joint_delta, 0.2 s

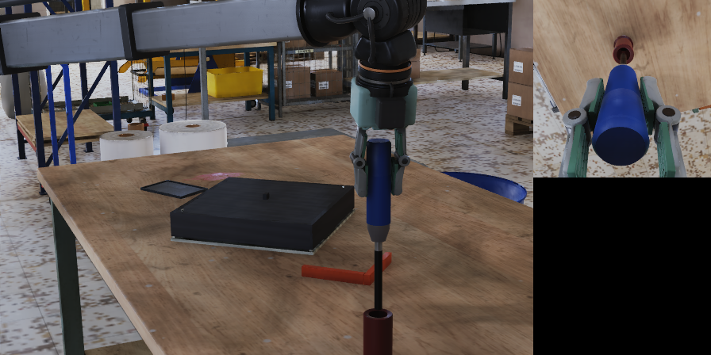R joints 61 96 275 275 7 -103 47, 552 -838 293, 5 17 -98, 96 -29 0, 32. Torso joints 685. Base. Camera -14 -1791 583, 38 89 -25, 92 -40 -2

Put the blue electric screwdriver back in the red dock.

R500494499499501506500468
